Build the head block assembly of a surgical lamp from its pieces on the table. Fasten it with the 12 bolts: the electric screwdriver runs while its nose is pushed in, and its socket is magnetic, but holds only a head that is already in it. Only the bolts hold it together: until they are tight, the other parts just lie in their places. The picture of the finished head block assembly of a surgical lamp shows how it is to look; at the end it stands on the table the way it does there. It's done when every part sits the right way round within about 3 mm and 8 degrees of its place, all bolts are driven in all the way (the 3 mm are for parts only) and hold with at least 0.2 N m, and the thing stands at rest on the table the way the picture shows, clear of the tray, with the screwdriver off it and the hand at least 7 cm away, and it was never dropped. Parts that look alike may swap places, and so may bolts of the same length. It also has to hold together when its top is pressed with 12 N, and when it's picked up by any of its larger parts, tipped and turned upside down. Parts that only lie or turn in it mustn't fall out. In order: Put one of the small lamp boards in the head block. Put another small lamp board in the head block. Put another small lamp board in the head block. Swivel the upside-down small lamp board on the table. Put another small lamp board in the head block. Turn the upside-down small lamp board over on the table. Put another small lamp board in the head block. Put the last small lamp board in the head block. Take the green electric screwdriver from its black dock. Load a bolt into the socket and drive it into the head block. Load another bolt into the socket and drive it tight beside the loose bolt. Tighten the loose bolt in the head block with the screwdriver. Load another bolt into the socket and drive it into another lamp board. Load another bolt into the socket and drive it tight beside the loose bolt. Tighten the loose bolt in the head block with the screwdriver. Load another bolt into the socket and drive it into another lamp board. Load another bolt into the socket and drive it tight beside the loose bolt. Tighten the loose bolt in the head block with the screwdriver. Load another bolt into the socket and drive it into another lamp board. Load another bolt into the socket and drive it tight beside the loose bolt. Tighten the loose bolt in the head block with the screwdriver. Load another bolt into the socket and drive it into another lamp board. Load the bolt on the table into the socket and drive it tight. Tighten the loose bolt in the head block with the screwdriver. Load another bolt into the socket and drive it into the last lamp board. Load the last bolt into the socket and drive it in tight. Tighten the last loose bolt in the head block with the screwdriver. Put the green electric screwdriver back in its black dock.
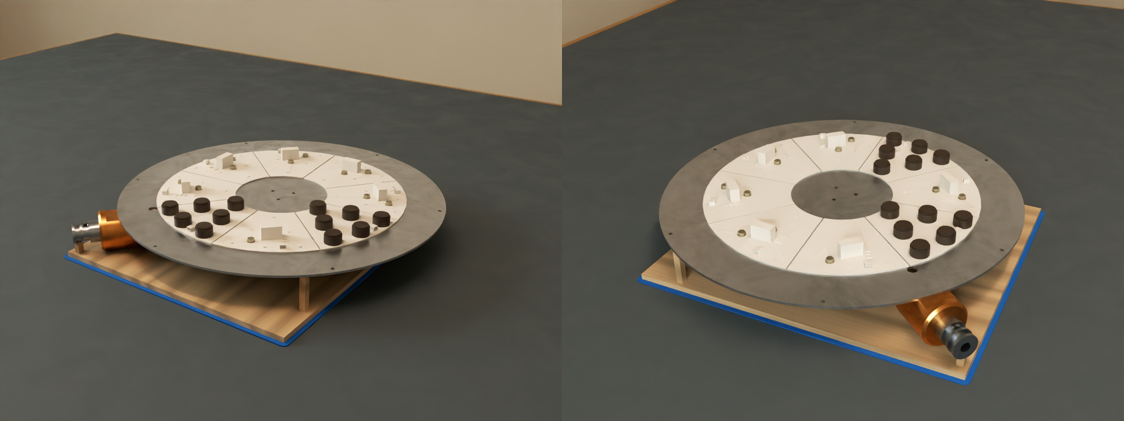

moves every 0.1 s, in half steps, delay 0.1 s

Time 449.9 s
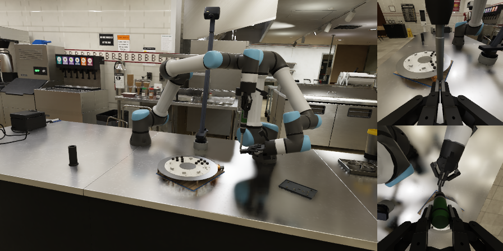C514 R573553524499600499498499400030 L575600523409529530532500595002

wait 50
L500500500500500500514
L500500500500500500503
R498498502 L502498498
R482494508 L516494493
R462494514 L532490485496502499500
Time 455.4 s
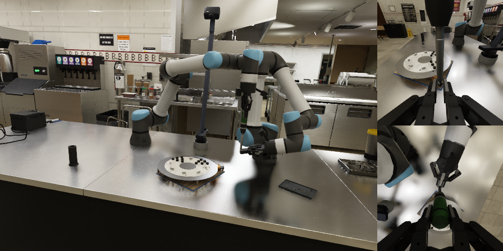C514 R572553524500600499498499400030 L576600522409529530531500595008

R440506524 L543490464478508499500
R423520532 L545496446457516499500
R414530536 L531506435441522497500
R412534538 L517514434431528497500
R412534538 L515516440427534496500
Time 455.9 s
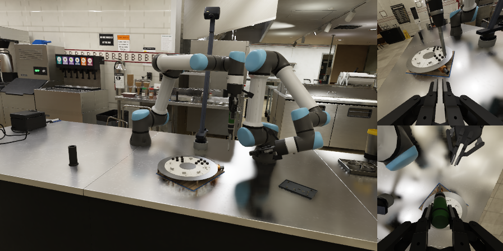C514 R553559531500600499498499400030 L586600510414541529544532584008

R412534536 L519514449429536497500
R410534536 L524514458431538495500
R408534535 L527514463431542495500
R415530534 L530514468434546494500
R424526530 L533516470436548492500
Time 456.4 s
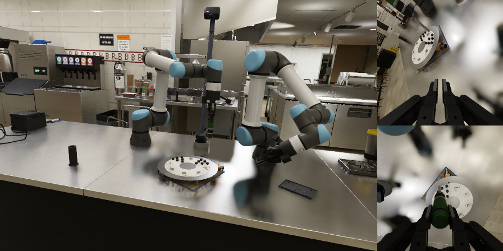C514 R531568540500600499498499400030 L591603499424560526565567535008

R440520524 L535516473439552491500
R460514516 L536516475442552491500
R476506509 L538516478443556489500
R487502505 L537516480447558488500
L535514479449562489500
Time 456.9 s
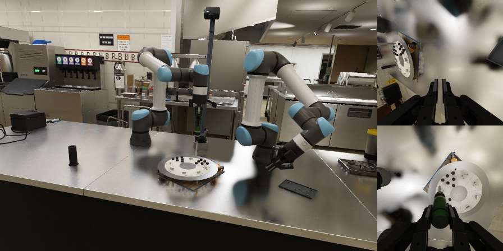C514 R517573546500600499498499400030 L601607491441578520569562463008

L537514481454564488500
R500498500 L540516484456566486500
L542516487458564485500
L541514489463568484500
L543514493467570483500
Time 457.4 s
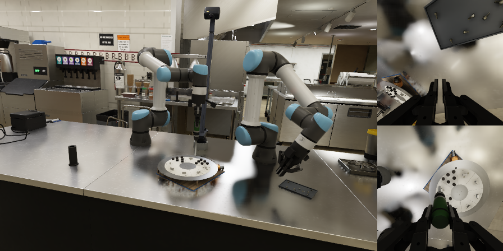C514 R516573546499600499498499400030 L613612486463592513527524407008

L546514498469570483500
L550514505471572481500
L556512514476572478500
L560514524480572477500
L560520525484568478500
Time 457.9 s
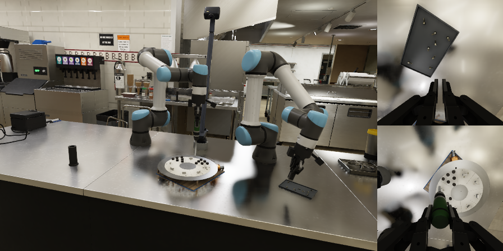C514 R516573546500600499498499400030 L625615487483598507469501405008

L556528527488560481500
L535536520494536489500
L514536511497514493500
L501528504
L500516502
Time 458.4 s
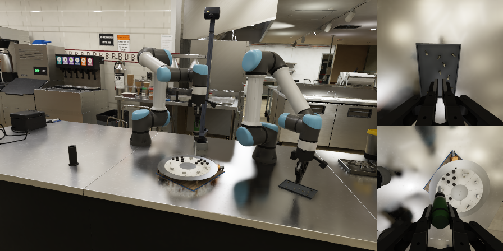C514 R516573546500600499498499400030 L637622492498600502432500426008

L500508500500500500500
hold
hold
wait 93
L500500502500498500500
R496506499 L499508506500482500500
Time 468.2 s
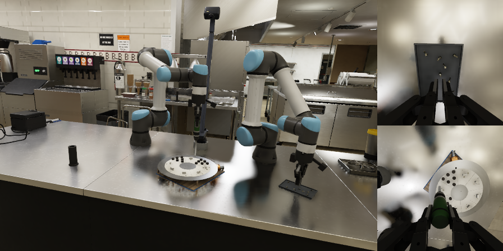C514 R516573546499600499498499400030 L636625492498600502433500426008

R492514498 L497516512500462500500
R492514498 L500518510500466500500
R496508499 L503514503500484500500
R500506500 L509508496
R500508500 L512502492
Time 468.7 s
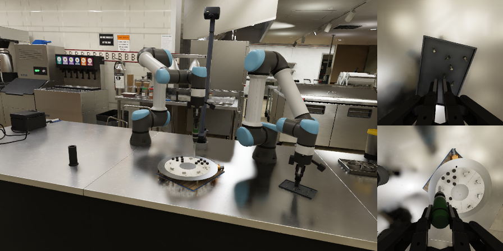C514 R515576546500600499498499400030 L637628493498600501449500414008

L512500492
L512500492
L507494495
L498486498
L495484495
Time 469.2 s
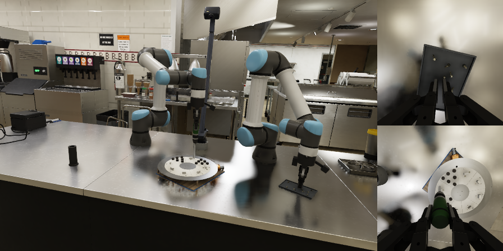C514 R515577546500600499498499400030 L639627492498600502449500414008

L493488492
L493492494
L495494495
L498496498
hold
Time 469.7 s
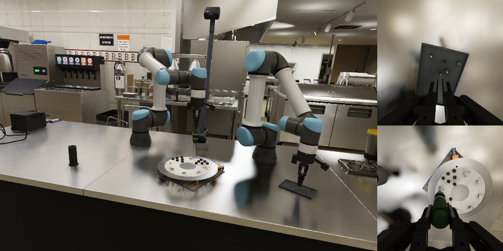C514 R515577546499600499498499400030 L638625490498600501449500414008

hold
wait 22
L500502500
R500500500 L498512502
R500502500 L496520501500502500500
R500502500 L498522500
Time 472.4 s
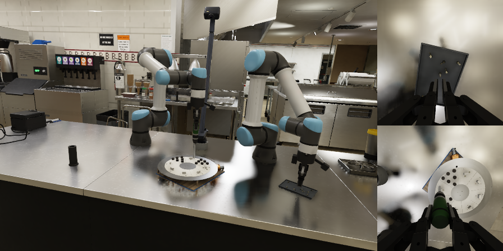C514 R515577546500600499498499400030 L638626490498600501449500414008

R500502500 L500518500
R500500502 L500512500
R499500504 L500506500
R498500502
R497500497
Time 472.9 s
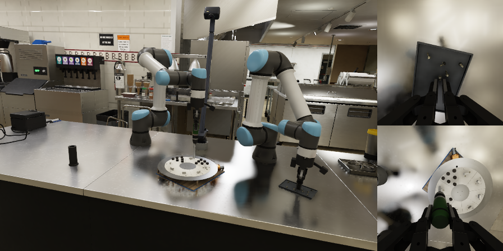C514 R515578546500600498498498400030 L637629491498600501449500414008

R499500496
R503500497
R504500501
R503500505
R501500504
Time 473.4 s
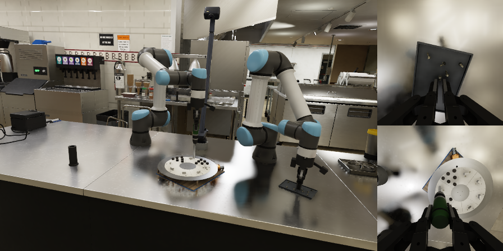C514 R515578546499600499498499400030 L637629491498600501449500414008

R498500502
hold
R498498498502500500500
hold
R500500498
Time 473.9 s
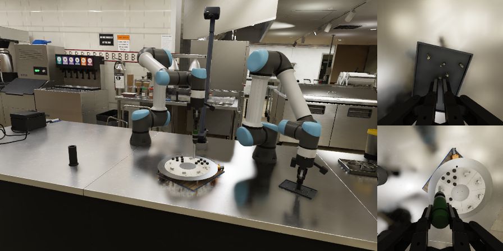C514 R515578546499600499498499400030 L637629491498600501449500414008

hold
hold
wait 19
L502504498
R502502500
R502506500
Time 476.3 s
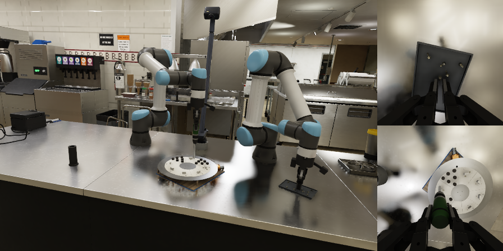C514 R515578546499600499498499400030 L637629490498600501449500414008

R500510500 L502504498
R500510500
R500510500
hold
hold
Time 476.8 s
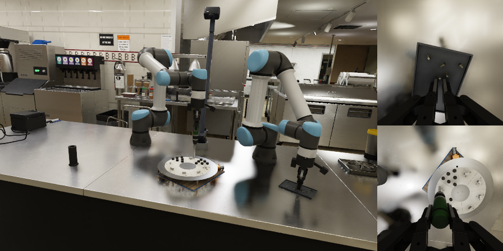C514 R515579546499600499498499400030 L638629490498600501449500414008

hold
R498508500
hold
R500508502
R500508502
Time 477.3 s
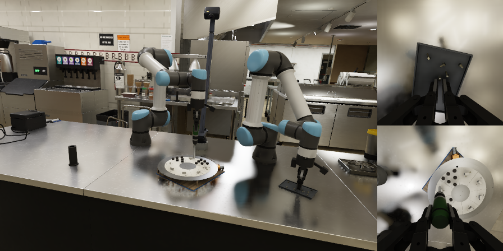C514 R515579546499600499498499400030 L638629490498600501449500414008

hold
hold
R500508500
hold
hold
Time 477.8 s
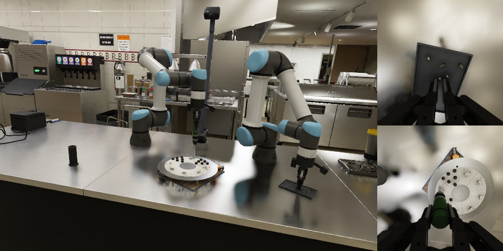C514 R515579546499600499498499400030 L638629490498600501449500414008

hold
hold
R502508500
hold
R500508500
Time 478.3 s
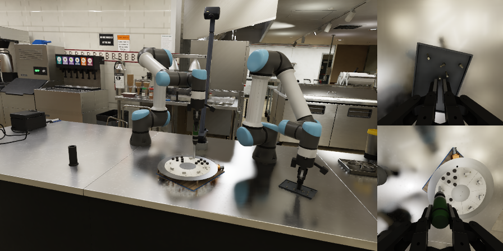C514 R515579546499600499498499400030 L638629490498600501449500414008

hold
hold
R500508500
hold
hold
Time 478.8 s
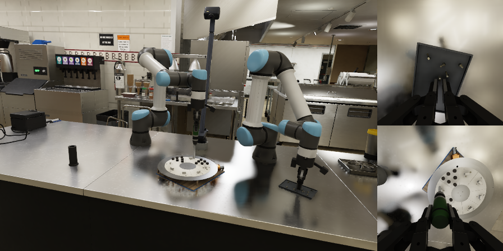C514 R515579546499600499498499400030 L638629490498600501449500414008

R498508500
hold
hold
hold
hold
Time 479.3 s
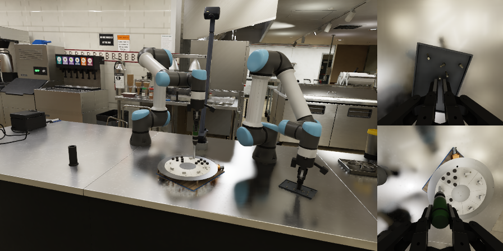C514 R515579545499600499498499400030 L638629490498600501449500414008

hold
hold
hold
hold
hold
